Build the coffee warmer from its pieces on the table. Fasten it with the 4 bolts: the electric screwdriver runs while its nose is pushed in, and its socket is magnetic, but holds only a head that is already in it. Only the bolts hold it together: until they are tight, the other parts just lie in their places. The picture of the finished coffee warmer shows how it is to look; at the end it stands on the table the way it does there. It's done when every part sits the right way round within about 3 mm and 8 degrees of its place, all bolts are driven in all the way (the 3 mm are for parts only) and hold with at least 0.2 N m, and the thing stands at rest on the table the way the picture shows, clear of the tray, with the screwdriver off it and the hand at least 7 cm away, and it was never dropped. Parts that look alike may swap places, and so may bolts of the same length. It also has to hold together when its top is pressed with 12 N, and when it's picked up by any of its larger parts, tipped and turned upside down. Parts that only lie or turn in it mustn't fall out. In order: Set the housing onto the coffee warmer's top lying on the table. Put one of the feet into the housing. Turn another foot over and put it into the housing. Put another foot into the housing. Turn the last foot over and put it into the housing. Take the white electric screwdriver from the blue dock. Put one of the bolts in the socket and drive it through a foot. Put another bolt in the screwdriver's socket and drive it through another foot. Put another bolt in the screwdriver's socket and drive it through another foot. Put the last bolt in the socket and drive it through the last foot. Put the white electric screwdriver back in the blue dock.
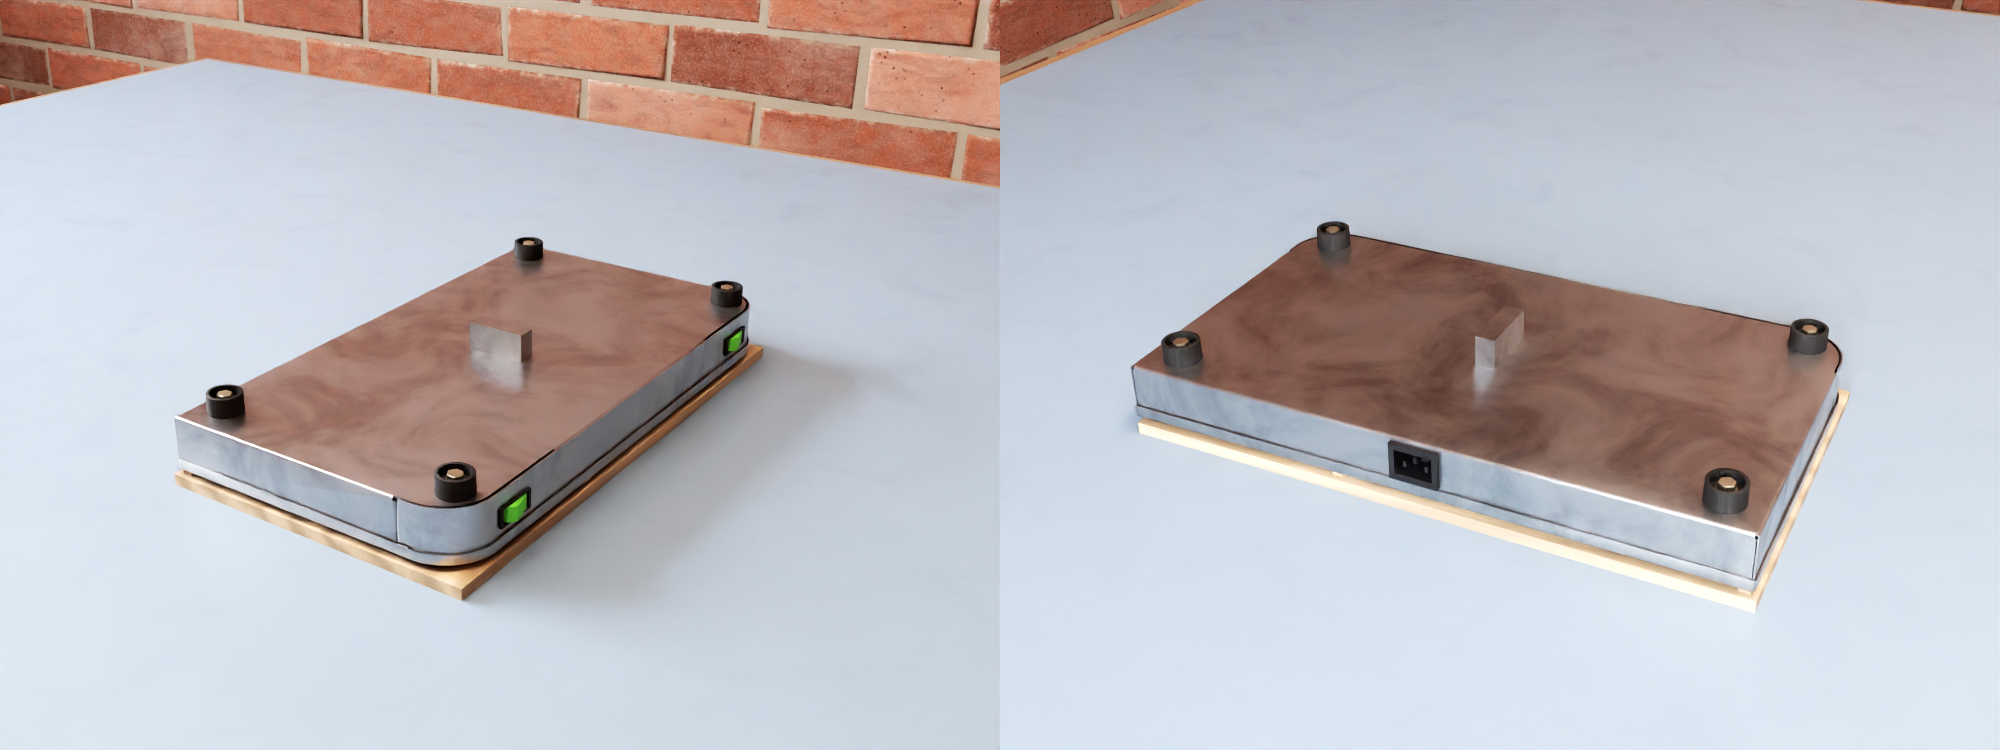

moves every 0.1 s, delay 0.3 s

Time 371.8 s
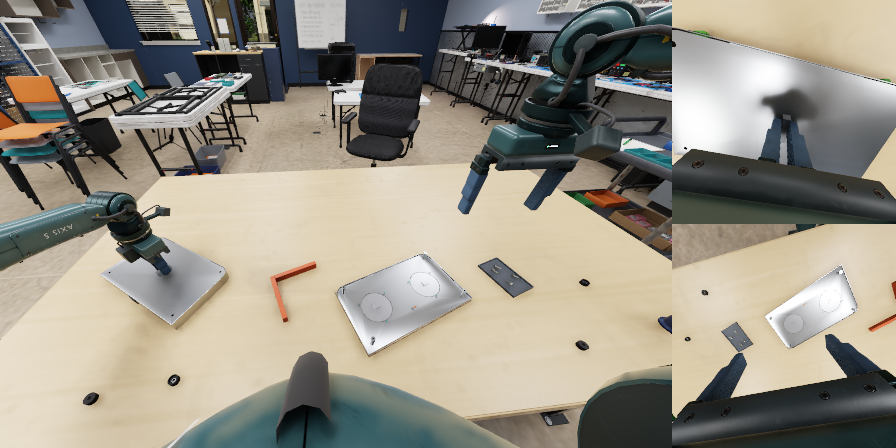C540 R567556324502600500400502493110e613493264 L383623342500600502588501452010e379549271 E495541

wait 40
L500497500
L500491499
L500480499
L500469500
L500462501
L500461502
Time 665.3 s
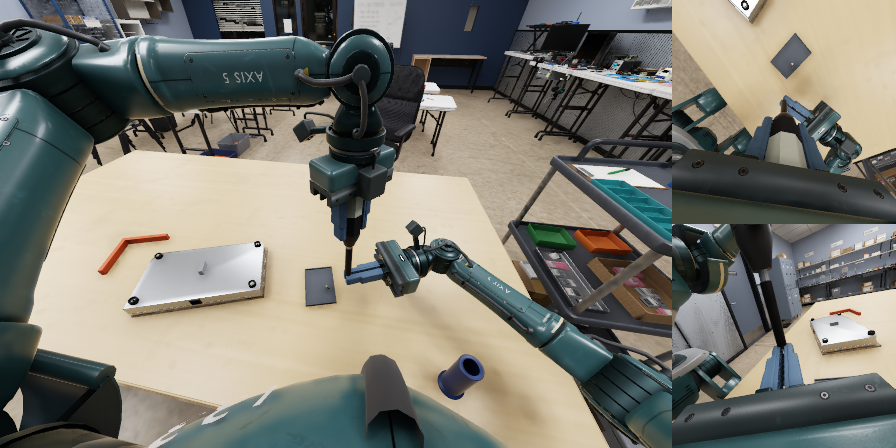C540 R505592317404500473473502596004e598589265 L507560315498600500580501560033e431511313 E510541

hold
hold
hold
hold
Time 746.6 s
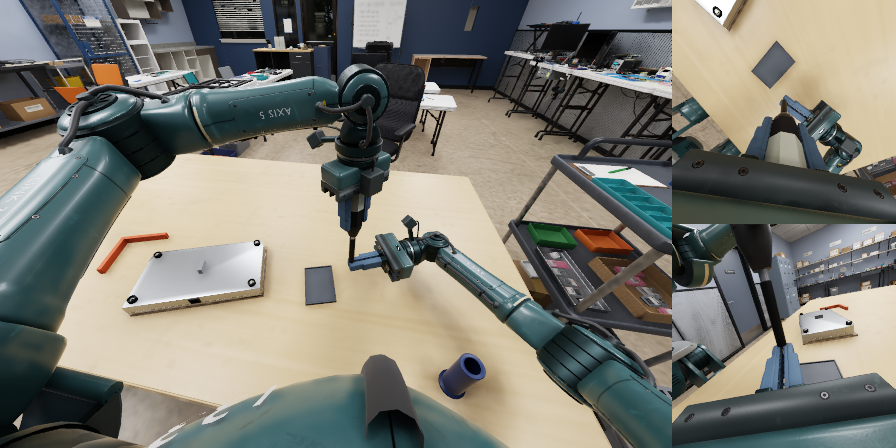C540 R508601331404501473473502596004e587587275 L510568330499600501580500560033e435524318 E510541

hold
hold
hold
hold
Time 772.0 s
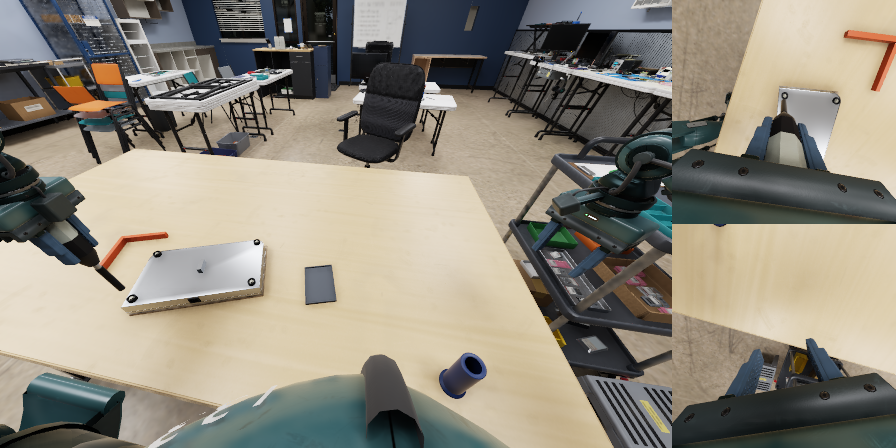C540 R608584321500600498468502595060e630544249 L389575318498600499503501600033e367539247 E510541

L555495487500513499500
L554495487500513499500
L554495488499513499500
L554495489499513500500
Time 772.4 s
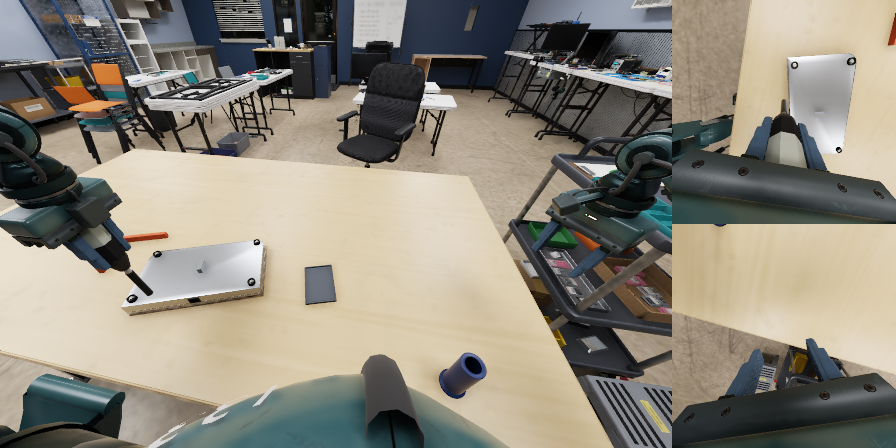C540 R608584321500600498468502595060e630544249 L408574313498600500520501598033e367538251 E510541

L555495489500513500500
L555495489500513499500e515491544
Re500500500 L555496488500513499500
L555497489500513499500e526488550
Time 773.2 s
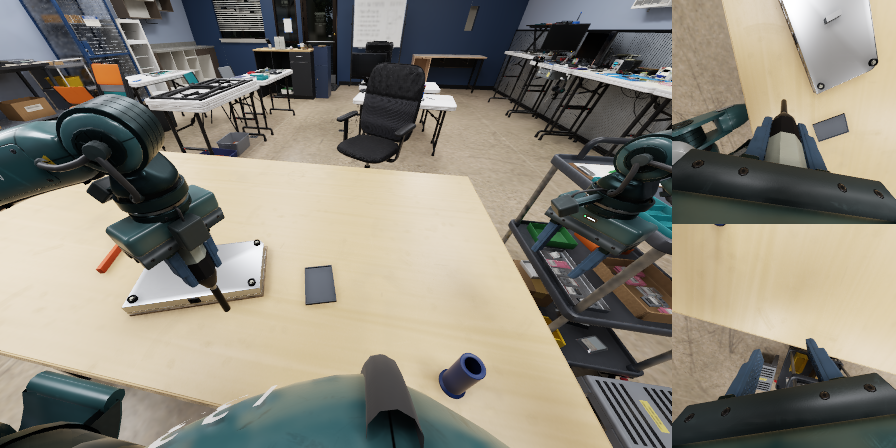C540 R608585321500600498468502595060e630545249 L457571303497600500557501582033e381533287 E510541

L554496488499513500500
L555496487500513500500e558486535
L555496486500513499500
L554495486500513499500
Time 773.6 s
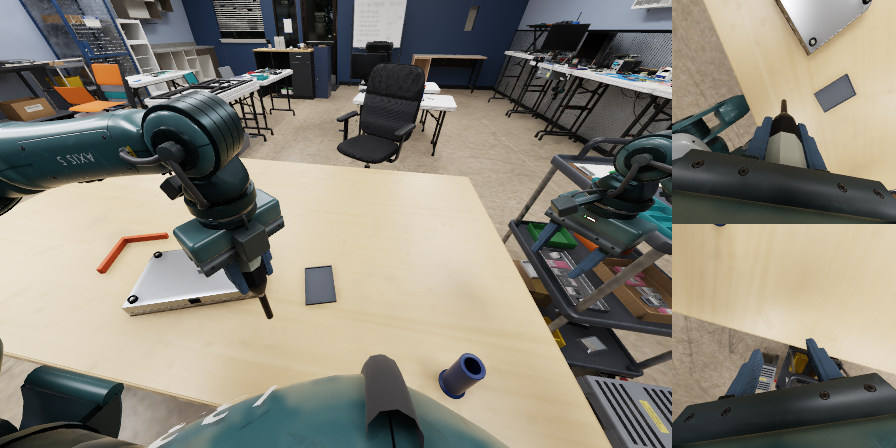C540 R608585321500600498468502595060e630545249 L476570298497600500570502572033e401528306 E510541

L554495488500513499500
L555496489500513499500
L555496489500513499500
L555496489500513500500
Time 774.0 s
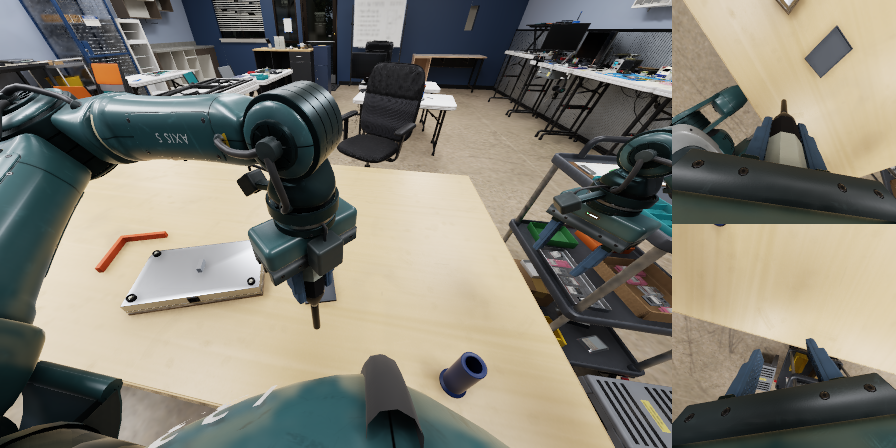C540 R608584321500600498468502595060e630544249 L499567292498600501582501557033e427522316 E510541

L555496488500513500500
L556496488500513499500
L556496489500513499500
L555496490500513499500
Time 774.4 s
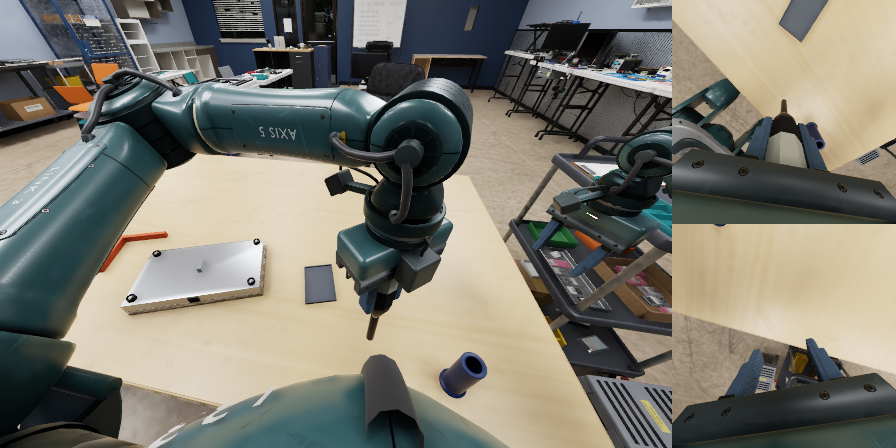C540 R608584321500600498468502595060e630544249 L525566286497600501592502538033e452520317 E510541

L554497490500513499500
L549498490500512499500
L542500491501511499500
L529504495501507499500
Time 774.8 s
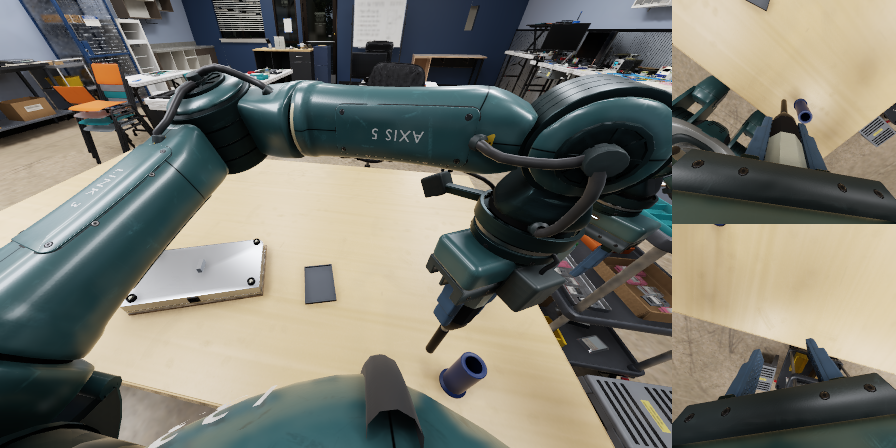C540 R608584321500600498468502595060e630544249 L547565280498600500598502520033e475519311 E510541

L514507499500503499500
L504507501
hold
hold
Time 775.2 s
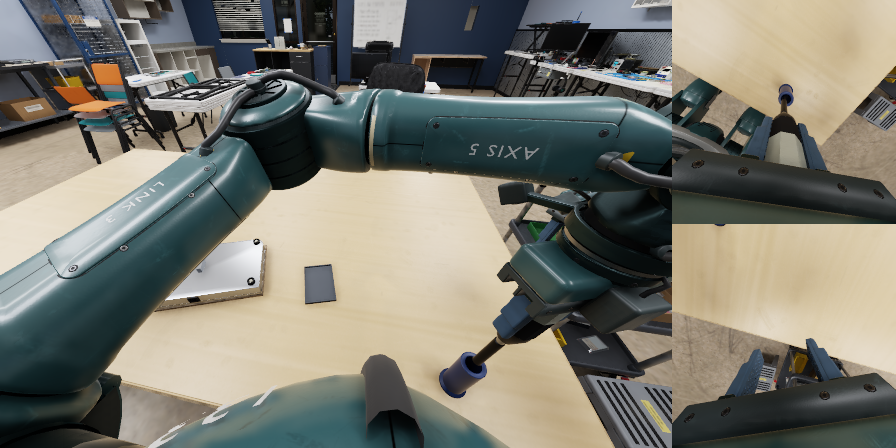C540 R608584321500600498468502595060e629544249 L557567278498600501599501512033e486520305 E510541

hold
hold
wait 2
L500502500
L500507500
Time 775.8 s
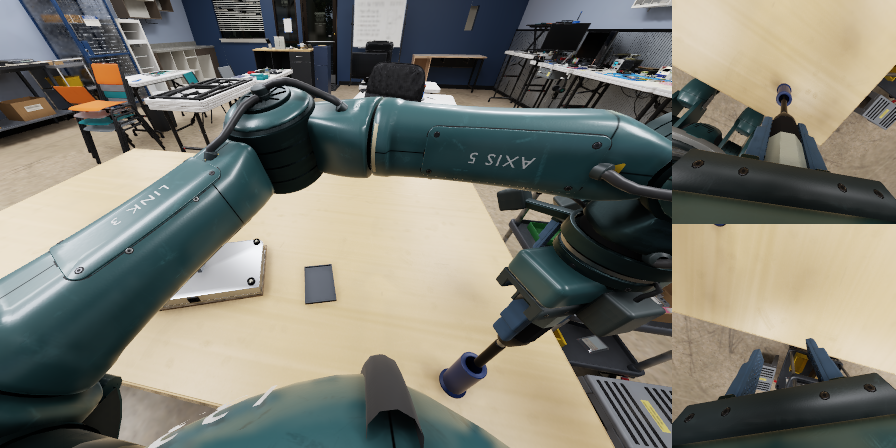C540 R608584321500600498468502595060e630544249 L557568278499600501599501512033e486520305 E510541

L501515500
L501521500
L501527499
L501531499
L501532500
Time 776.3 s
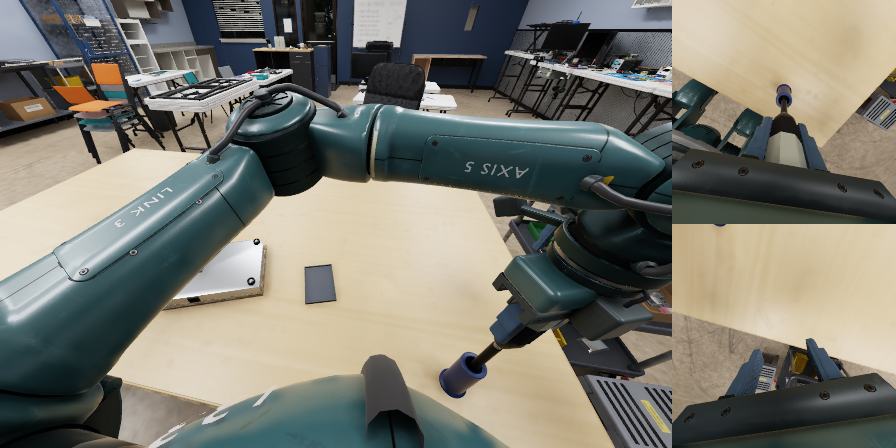C540 R608584321500600498468502595060e630544249 L558574278499600501599501512033e486523306 E510541

L500530500
L499525500
L499517500
L499511500
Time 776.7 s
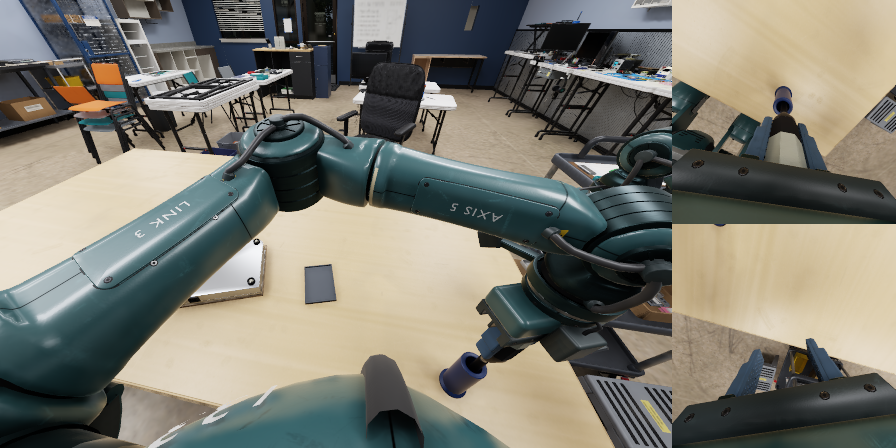C540 R608584321500600498468502595060e630544249 L558586278499600501599501512033e487529307 E510541

L499508500
L499507500
L500506500
L500504500
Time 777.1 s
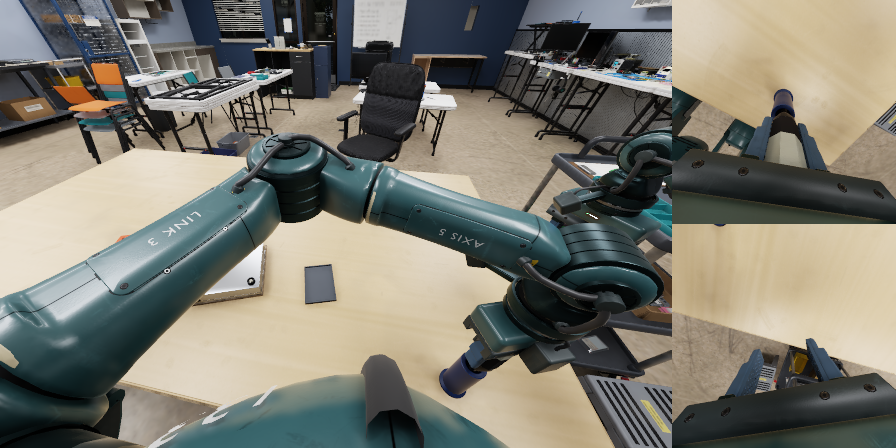C540 R608584321500600498468502595060e630544249 L557594278499600501599501512033e487532307 E510541

hold
hold
hold
hold
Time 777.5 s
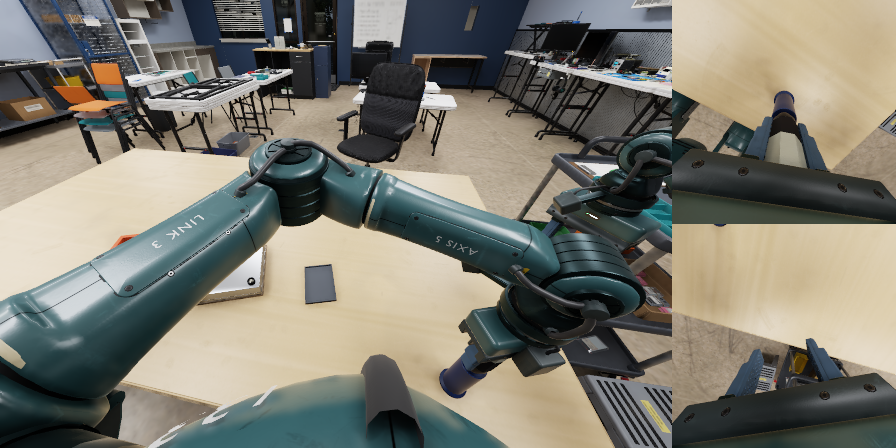C540 R608584321500600498468502595060e630544249 L557595278498600501599501512033e487533307 E510541

L501501500500500500523
hold
hold
L500501500
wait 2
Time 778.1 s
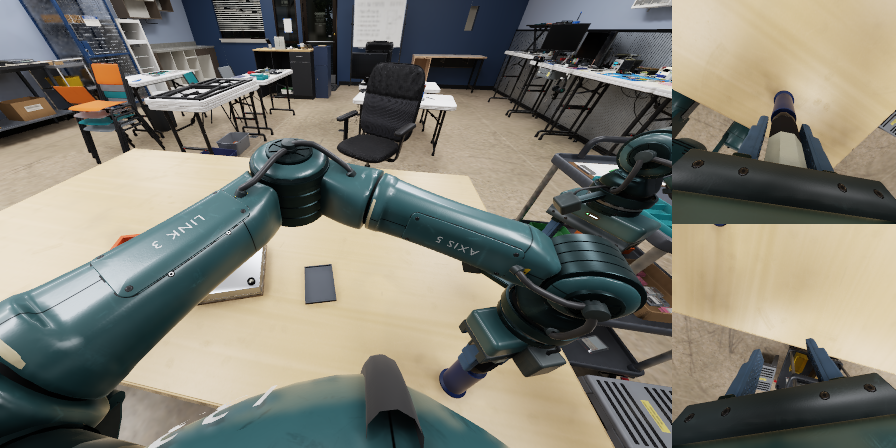C540 R608584321500600498468502595060e630544249 L557595278498600501599501512053e487533307 E510541

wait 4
L500500500
L500496500
L500489500
L500477500
L500468501
L499464501
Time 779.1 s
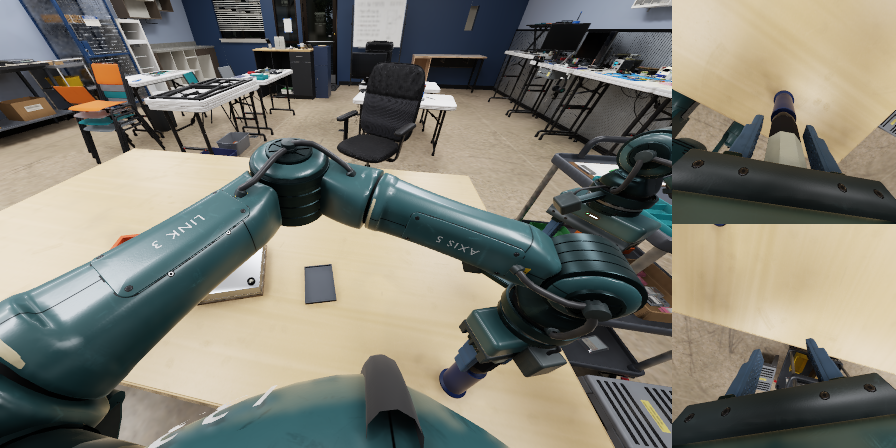C540 R608584321500600498468502595060e630544249 L557594278498600501599501512056e487532307 E510541

L499463500
L500462500
L500464500
L500472500
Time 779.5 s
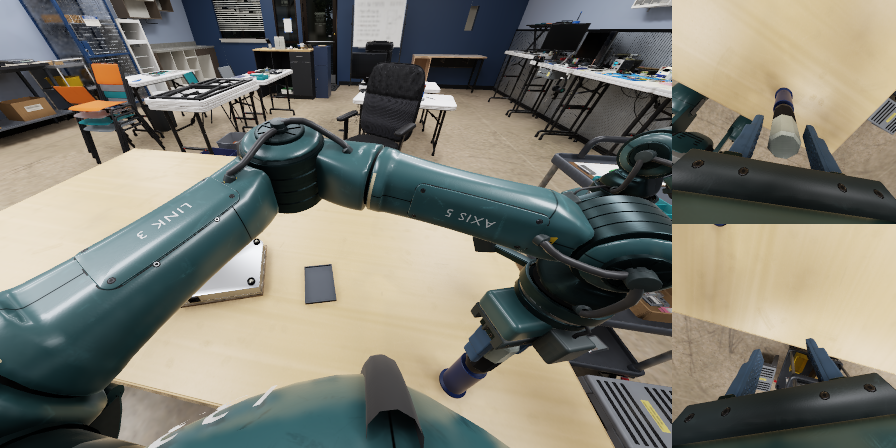C540 R608584321500600498468502595060e630544249 L557579278499600501599501512056e486525306 E510541

L500482500
L501491500
hold
L500500500
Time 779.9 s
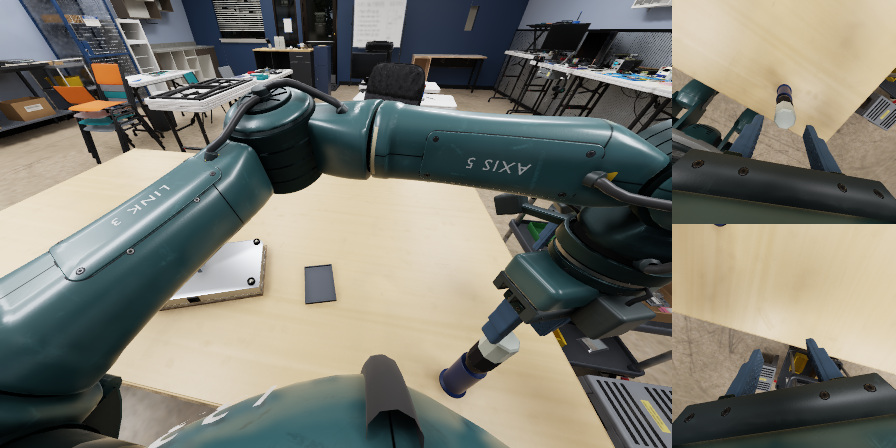C540 R608584321500600498468502595060e630544249 L557567279499600501599501512056e486519305 E510541

hold
hold
hold
hold
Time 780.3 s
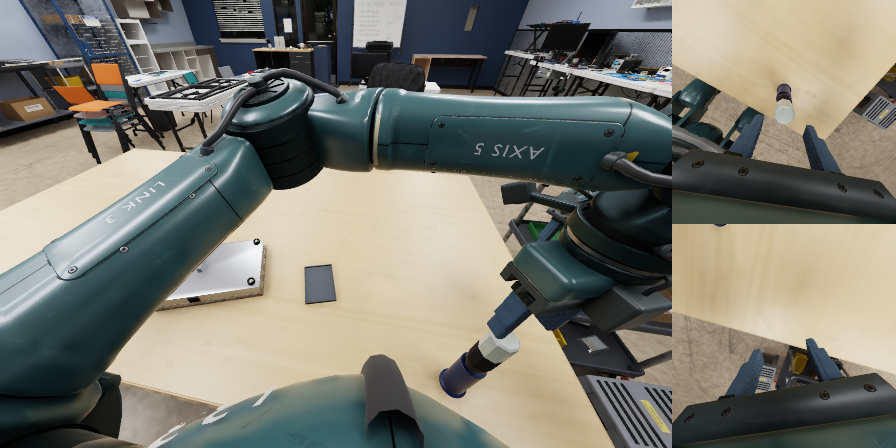C540 R608584321500600498468502595060e630544249 L557566278498600501599501512056e486519305 E510541

hold
hold
hold
hold
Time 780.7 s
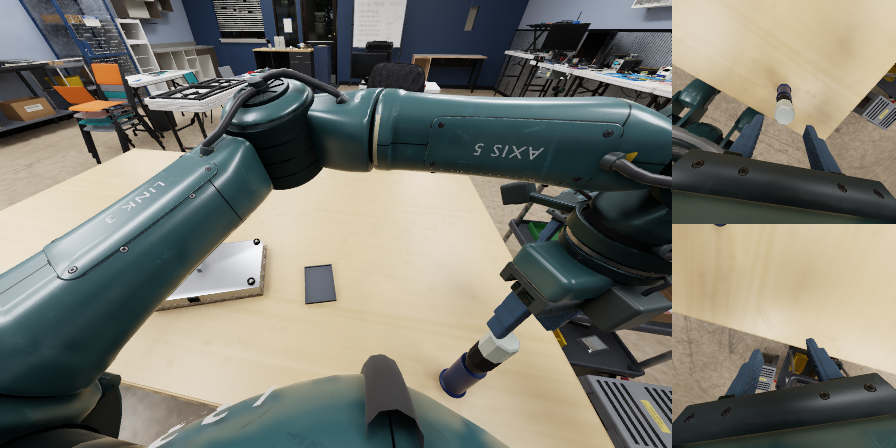C540 R608584321500600498468502595060e630544249 L557566278498600501599501512056e486519305 E510541

hold
hold
hold
hold
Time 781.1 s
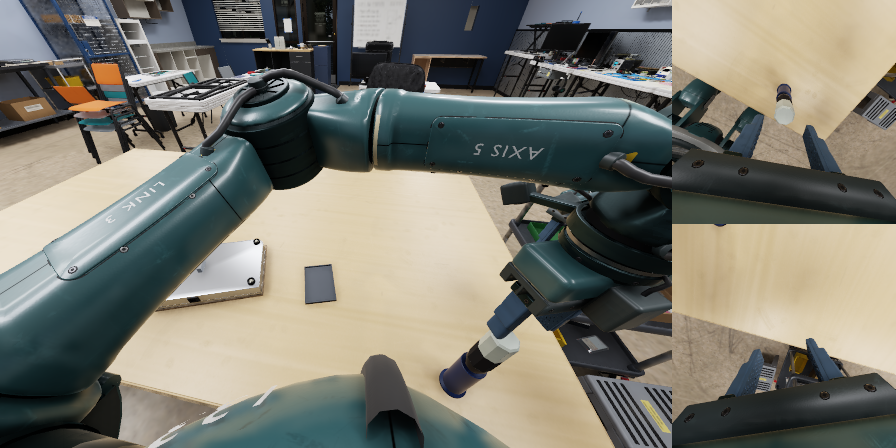C540 R608584321500600498468502595060e630544249 L557566278498600501599501512056e486519305 E510541

done
